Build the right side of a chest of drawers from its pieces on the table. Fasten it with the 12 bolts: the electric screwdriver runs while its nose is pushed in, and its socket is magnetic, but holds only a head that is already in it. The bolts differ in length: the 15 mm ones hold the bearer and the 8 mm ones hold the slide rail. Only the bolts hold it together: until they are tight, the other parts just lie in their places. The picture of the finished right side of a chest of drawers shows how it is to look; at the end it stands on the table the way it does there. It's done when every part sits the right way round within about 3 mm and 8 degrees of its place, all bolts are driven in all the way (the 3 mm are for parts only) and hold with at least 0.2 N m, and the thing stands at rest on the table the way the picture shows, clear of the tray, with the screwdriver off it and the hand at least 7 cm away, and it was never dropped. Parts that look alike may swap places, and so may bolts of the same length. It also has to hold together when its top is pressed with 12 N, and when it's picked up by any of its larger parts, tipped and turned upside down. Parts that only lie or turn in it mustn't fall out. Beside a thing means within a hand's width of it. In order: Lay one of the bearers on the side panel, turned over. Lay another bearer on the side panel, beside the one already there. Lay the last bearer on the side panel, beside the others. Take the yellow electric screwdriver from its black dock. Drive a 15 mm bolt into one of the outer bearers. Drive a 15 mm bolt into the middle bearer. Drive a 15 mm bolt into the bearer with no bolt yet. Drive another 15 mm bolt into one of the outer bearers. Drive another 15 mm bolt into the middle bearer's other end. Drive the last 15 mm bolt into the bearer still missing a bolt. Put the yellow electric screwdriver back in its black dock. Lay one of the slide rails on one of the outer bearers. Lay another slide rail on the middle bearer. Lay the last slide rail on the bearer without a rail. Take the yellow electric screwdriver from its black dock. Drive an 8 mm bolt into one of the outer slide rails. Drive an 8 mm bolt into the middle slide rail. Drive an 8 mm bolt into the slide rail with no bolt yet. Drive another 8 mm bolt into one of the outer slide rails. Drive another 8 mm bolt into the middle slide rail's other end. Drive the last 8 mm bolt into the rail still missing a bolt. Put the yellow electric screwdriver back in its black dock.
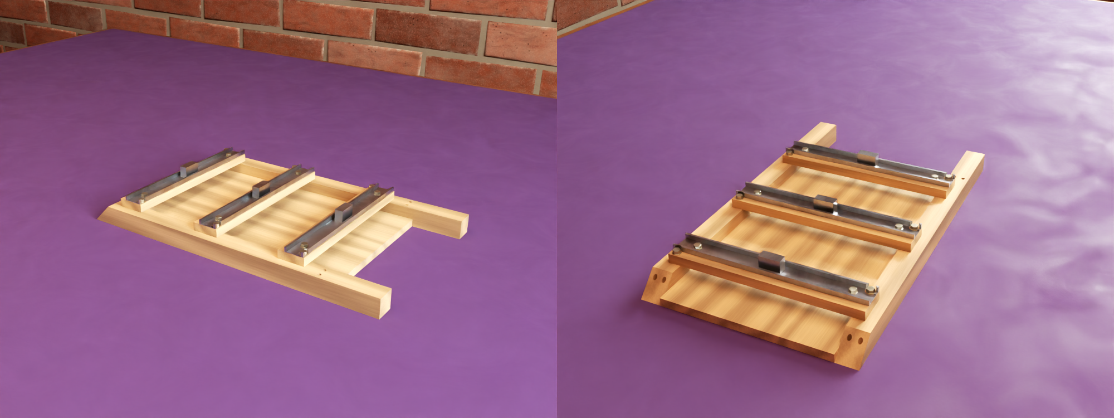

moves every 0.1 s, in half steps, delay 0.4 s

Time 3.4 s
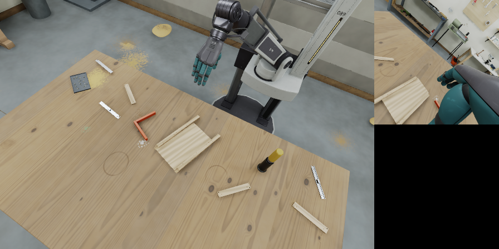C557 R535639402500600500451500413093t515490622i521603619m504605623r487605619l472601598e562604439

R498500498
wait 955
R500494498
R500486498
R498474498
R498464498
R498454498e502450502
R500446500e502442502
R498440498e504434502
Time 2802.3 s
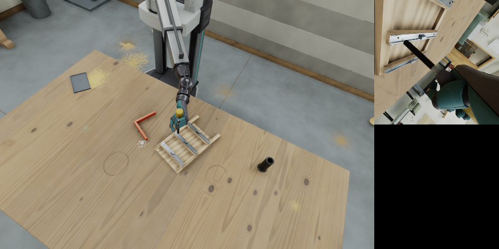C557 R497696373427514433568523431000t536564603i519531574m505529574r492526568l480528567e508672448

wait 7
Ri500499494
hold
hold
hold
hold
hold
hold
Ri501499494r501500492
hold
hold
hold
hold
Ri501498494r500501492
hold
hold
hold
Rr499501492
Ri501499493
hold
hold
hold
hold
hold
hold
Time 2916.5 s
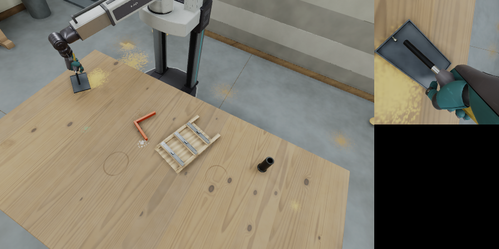C557 R359726493554571545428566481000t536564603i519531574m505529574r491526568l480528567e370665494

hold
Rm500501500
hold
hold
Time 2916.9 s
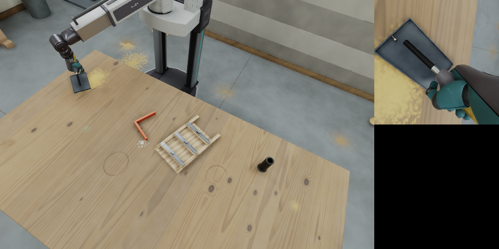C557 R359727493554572545427566481000t536564603i519531574m506529574r492526568l480528567e370666494

Rr500501491
Rm500500499
hold
hold
Rm500499499
hold
R498498500500500500500r499501491
hold
hold
Ri502500493
hold
hold
Ri501499493
hold
Rr500501491
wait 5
Rl502501485
hold
hold
hold
Ri500499493
Rr501501491
hold
hold
Ri501498493
hold
Rm500501500r500501491
hold
hold
hold
hold
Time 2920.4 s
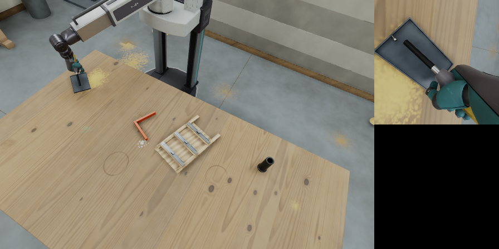C557 R359727493554571545428566481000t536564603i519531574m506529574r491526568l480528567e370666494

Rm500500499r499501491
hold
Rm500499499
Rl503501485
hold
hold
hold
hold
Rr500501492
Rl502501485
Ri501499494
hold
hold
hold
hold
Rr501501491
hold
hold
hold
hold
Rr500501491
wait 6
Rr499501491
Rm500500499
hold
hold
Ri502500494
hold
hold
Rr500501491
hold
Ri501499493
hold
hold
hold
Rm500501500
hold
hold
Ri500499493
R502498498m500500499
R508498498502502502500r501501491
R510498497502504502500m500499499
R512498497502506502500
R512498497502506502500
R512498495502504502500
R510498495502504500500r500501491
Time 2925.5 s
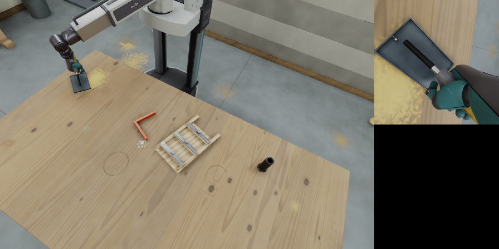C557 R360727493554571545427566483000t536564603i519532573m505529574r492526568l480528567e371666493

R510498495504504500500i501498493
R510500495504506502500l502501486
R510502495502506502500
R508504496
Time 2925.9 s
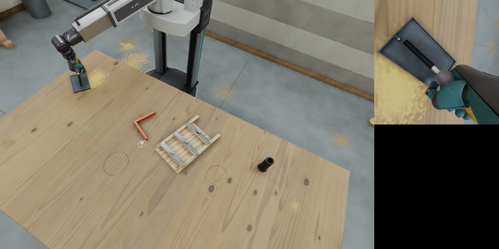C557 R363726492555571544426566486000t536564603i519532573m505529574r492526568l480528567e373666492

R504506498
R500504498r499501491
R500504498
hold
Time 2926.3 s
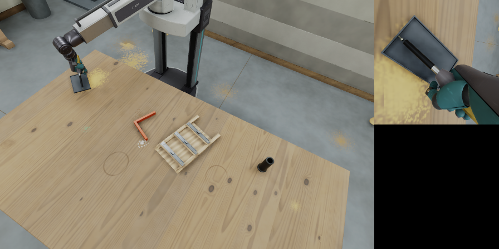C557 R365727491556570544425566491000t536564603i519531573m505529574r492526568l480528567e375667491

R498502500
hold
R498502500
hold
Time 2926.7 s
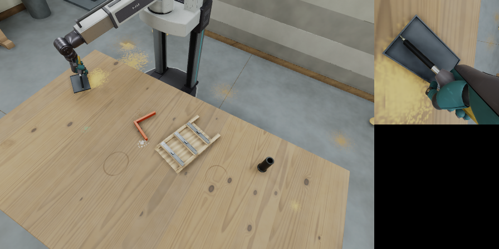C557 R366728491556570544425566491000t536564603i519531573m505529574r491526568l480528567e375668491

Ri501499494r500501491
R500498500t499502499
hold
hold
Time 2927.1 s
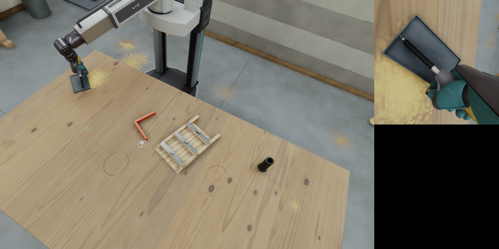C557 R365729491556570544425566491000t536564603i519531573m505529574r491526568l480528567e375668491

hold
hold
hold
Rl503501485
hold
Rr501501491
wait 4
Rr500501491l502501486
hold
hold
hold
Ri501500494
hold
Rr499501491
hold
hold
Ri501499494
Rt498502499
hold
Rt497503499
Rm500501500r500501491
Rt498502499l502501486
hold
Rt499501499
Rm500500499
hold
Rm500499499
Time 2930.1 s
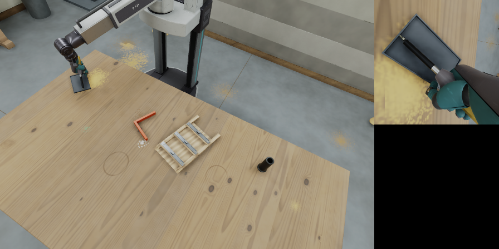C557 R365728491556570544425566491000t536563602i519531574m505529574r492526568l480528567e375668491

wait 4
Ri501498494
hold
hold
Rr501501491
hold
R498500498
R498500496
R500500494r500501491
R500500494
R500500494i501499493
R500500496
R502500496
R502500496l502501485
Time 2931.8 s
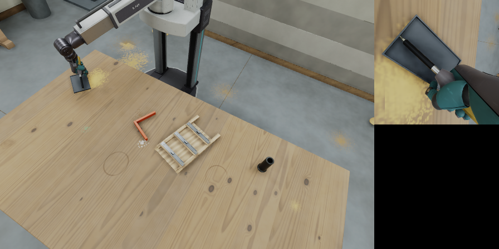C557 R365729490556570544425566490000t536563602i519531574m505529574r492526568l480528567e375668490

R500500496
R498500500
R498500500
Ri501500494r499501491
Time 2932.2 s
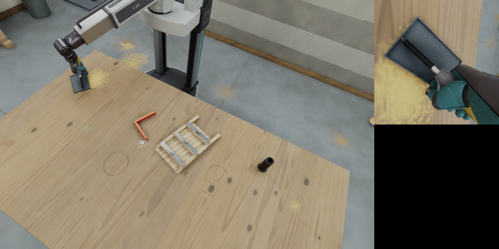C557 R366729490556570543425566490000t536563602i519531573m505529574r492526568l480528567e375668490

hold
hold
hold
Rr500501491
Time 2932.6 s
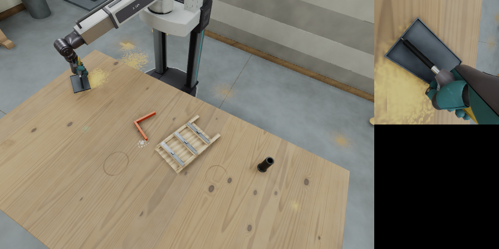C557 R365729490556570543425566490000t536563602i519531573m505529574r492526568l480528567e375668490

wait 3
R500500498
R500500496i500499494
Rm500501500
R500500496
R500498496t498502499
Rt498503499
Rm500500499
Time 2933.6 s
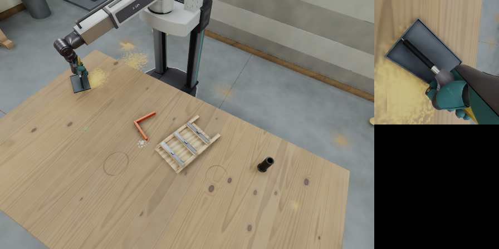C557 R365729489556571543425566490000t536563602i519532573m505529574r491526568l480528567e375668490

R500498498i501499494
Rt499502499r501501491
R500498496m500499499
R500498496
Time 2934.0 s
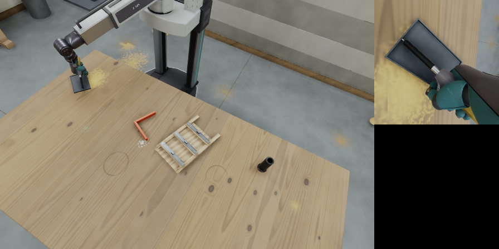C557 R366728489556570543425566490000t535564603i519532574m505529574r491526568l480528567e375668490

R500498498502500500500
R500498498r500501491
hold
hold
hold
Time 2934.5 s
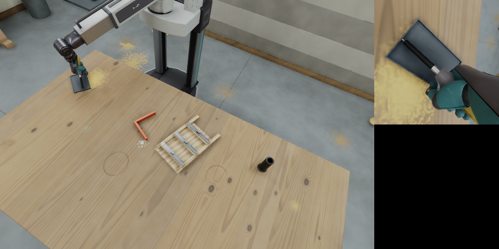C557 R366728489557570543425566491000t536564602i519532574m505529574r492526568l480528567e375668489

Rl503501485
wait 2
Ri502499494
hold
R498496498l502501485
R496482504
R496468508
R499458510i501499494
R500454508
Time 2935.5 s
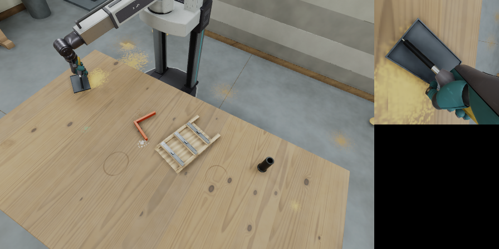C557 R366728489557570544425566491000t536564602i519531574m505529574r492526568l480528567e375668489

R500450504m501500500r499501491
R498454500
R498474498i500499493
R498490498
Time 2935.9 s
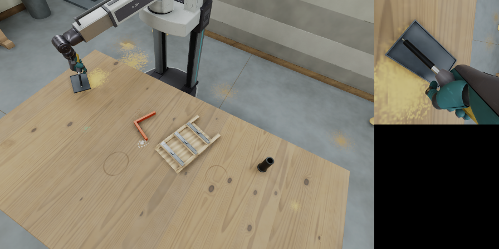C557 R365721491556570544425566491000t536564602i520532574m505529574r492526568l480528567e375661491

hold
Rr500501491
R500500500m499500499
Rt498502499
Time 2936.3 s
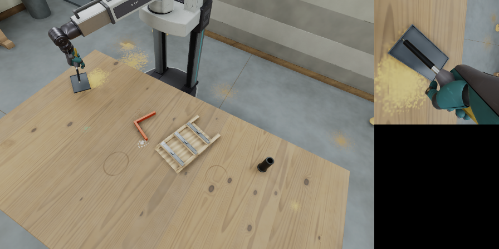C557 R365714491556570544425566491000t536564602i519532574m506529574r491526568l480528567e375656491

hold
Rt497503499
Rt498502499
hold
Rt499501499
Rm500501499
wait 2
Rt499502499
hold
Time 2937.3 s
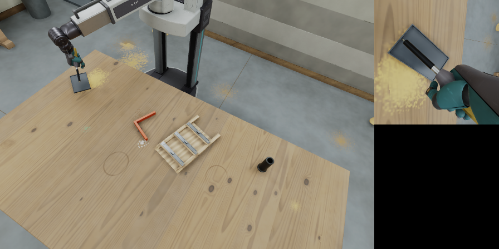C557 R365714491557570544425566491000t536564602i519532574m505529574r491526568l480528567e375656491

Rt498503499i501499494
Rm500499500r501501491
hold
Rt499502499
Rt499501499r500501491
hold
Rm501500499
hold
Rt498502500
hold
Rt498503499
hold
Rt498502499i502499493m499500499
Rt499501499
hold
Rr499501491
hold
Ri501499493
hold
